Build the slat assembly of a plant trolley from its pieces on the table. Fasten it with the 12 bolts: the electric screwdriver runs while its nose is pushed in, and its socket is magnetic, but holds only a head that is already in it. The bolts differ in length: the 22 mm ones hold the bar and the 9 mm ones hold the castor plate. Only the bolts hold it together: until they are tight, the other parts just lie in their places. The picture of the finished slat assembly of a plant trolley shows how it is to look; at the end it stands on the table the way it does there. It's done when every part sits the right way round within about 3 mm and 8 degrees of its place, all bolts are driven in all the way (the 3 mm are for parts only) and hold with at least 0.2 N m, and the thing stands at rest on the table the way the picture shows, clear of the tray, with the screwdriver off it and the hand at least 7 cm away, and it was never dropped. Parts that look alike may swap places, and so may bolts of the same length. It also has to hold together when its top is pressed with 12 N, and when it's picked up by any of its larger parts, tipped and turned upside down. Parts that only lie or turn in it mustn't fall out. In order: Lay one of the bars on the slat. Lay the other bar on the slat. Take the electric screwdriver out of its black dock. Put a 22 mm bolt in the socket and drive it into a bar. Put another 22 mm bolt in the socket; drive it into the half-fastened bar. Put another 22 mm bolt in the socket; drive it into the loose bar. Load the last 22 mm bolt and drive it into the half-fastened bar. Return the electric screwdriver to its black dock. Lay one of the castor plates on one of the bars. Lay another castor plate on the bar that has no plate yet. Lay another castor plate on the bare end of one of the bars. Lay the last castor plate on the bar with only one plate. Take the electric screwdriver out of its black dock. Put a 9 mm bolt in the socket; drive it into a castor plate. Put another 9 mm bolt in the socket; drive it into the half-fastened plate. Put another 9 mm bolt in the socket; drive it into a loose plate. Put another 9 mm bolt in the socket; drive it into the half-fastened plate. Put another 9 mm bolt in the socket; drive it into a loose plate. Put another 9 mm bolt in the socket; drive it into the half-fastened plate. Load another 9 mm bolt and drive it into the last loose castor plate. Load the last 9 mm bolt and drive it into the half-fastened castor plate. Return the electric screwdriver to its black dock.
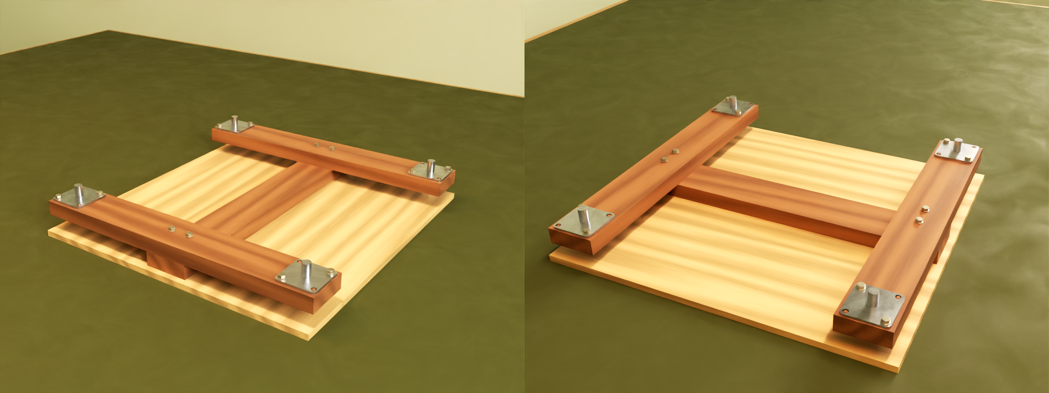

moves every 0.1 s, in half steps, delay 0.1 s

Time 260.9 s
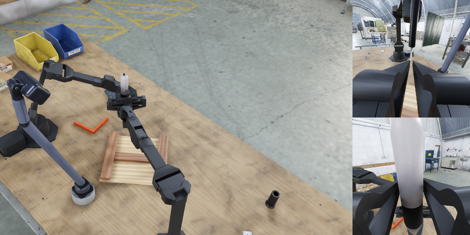C543 R466725527476500597597506524032 L468771522521509403402497478004

hold
hold
hold
hold
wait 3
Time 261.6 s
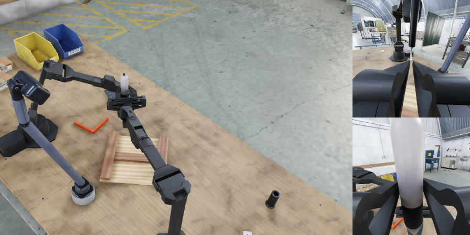C543 R466725527476500597597506524032 L468771522521509403402497478004

hold
hold
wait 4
L501488504499500496510
L500484508
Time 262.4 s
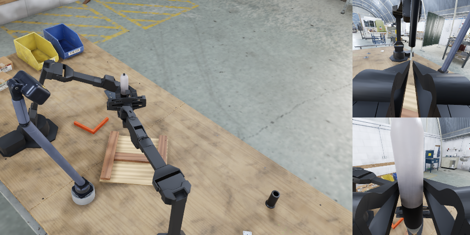C543 R466725527476500597597506524032 L468771522521509403402497478005

L500482517500500494500
R507454487 L497478528
L493478545502498493500
L490480562
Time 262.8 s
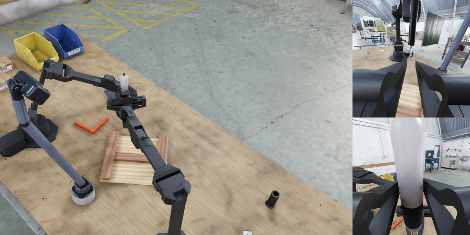C543 R466725527476500597597506524032 L467771525521509403402497479014

R509454486508500503500 L489486578504496496506
L491498592508496503500
R510458487 L495518602517492512500
R514464489508502503500 L497540609526488522500
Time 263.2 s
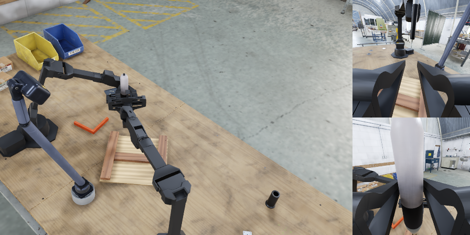C543 R466725527476500597597506524032 L465773538522513403403494477020

R521478493506504503500 L498556613535484530500
R530498502501508501500 L501566616540480536500
R547514508500514500500 L503574622544476540500
R568528513497520500500 L500578627546472539500
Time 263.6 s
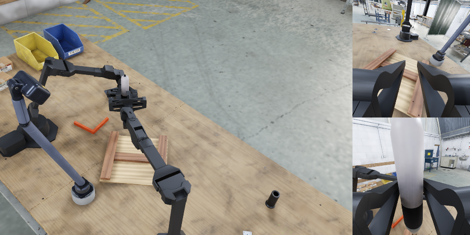C543 R468728528479502598598507521032 L465785555526537411409479465020

R585540516496526499500 L496578634545472538500
R597550517497530497500 L489572638545470535500
R604552516499532499500 L483566641545468535500
R607552513501534499500 L476558640543468533500
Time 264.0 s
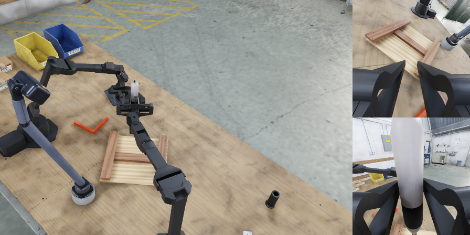C543 R479738531491507599599507509032 L463798573527559424420470448020

R612550509503532497500 L473552640543468533500
R612550504506532494500 L468546642542466532500
R615550498509530495500 L462540645542466529500
R613548491511530495500 L456538651542466526500
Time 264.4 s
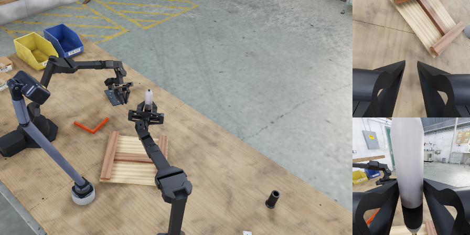C543 R496751533508508599599507491032 L458809594524580444438468428020

R608546485513526496500 L449532655542466526500
R601544481516522496500 L445524653542464526500
R587544478516518496500 L439516650543464525500
R567544474516514496500 L436510647542464523500
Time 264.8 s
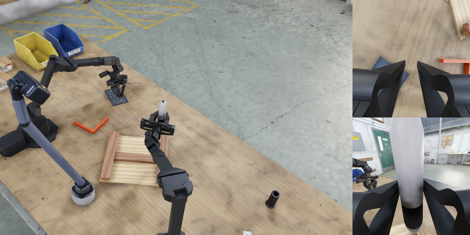C543 R512763531522505597597507477032 L449817616517593467458476412020

R539538477514508495500 L436506644542466521500
R507532482511502495500 L438502637541468519500
R490522487510498496500 L443506622535472516500
R485514493 L450516595528478515500
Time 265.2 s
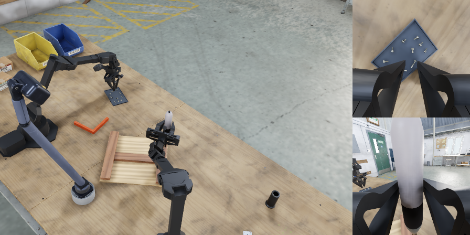C543 R519773528527501596596507473032 L438821637508599489478491403020

R482506495 L461524566521484510500
R484498498 L477526542
R489490500 L488524522
R493484501 L494518511
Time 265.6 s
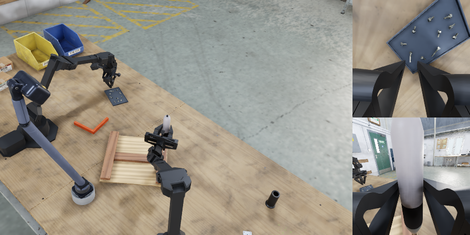C543 R517778527526500596596506474032 L432826647502600499486499401020

L496508507
L497500506
hold
hold
